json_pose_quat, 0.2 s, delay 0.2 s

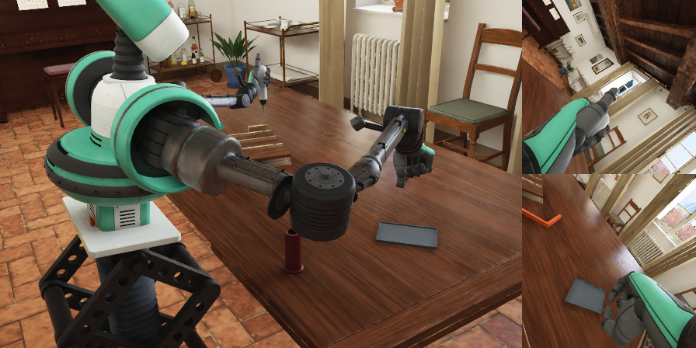R 568 -278 183, 1 0 -100, 87 49 1, 2, tips 18 35 106, 18 59 108, 7 44 75, -10 40 66, -21 39 60. L 758 582 274, 96 -18 24, -15 -98 -12, 0, tips 69 -94 79, 21 -34 76, 5 -28 65, -11 -26 61, -26 -30 66. Base. Camera -230 -1033 706, 44 79 -41, 86 -50 -4
{"right": {"position": [0.568, -0.278, 0.183], "rotation": [0.004, 0.504, 0.864, 0.003], "gripper": 0.002, "thumb": [0.018, 0.035, 0.106], "index": [0.018, 0.059, 0.108], "middle": [0.007, 0.044, 0.075], "ring": [-0.010, 0.040, 0.066], "little": [-0.021, 0.039, 0.060]}, "left": {"position": [0.758, 0.582, 0.274], "rotation": [0.022, 0.611, -0.095, 0.786], "gripper": 0.000, "thumb": [0.069, -0.094, 0.079], "index": [0.021, -0.034, 0.076], "middle": [0.005, -0.028, 0.065], "ring": [-0.011, -0.026, 0.061], "little": [-0.026, -0.030, 0.066]}, "base": [0.000, 0.000, 0.000]}

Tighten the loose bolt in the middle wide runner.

{"right": {"position": [0.570, -0.277, 0.183], "rotation": [0.004, 0.505, 0.863, 0.003], "thumb": [0.017, 0.034, 0.106], "ring": [-0.011, 0.040, 0.066], "little": [-0.021, 0.039, 0.059]}, "left": {"position": [0.755, 0.583, 0.291], "rotation": [0.024, 0.610, -0.093, 0.787], "thumb": [0.064, -0.095, 0.080], "index": [0.021, -0.034, 0.070], "middle": [0.005, -0.031, 0.059], "ring": [-0.011, -0.028, 0.057], "little": [-0.026, -0.031, 0.061]}}
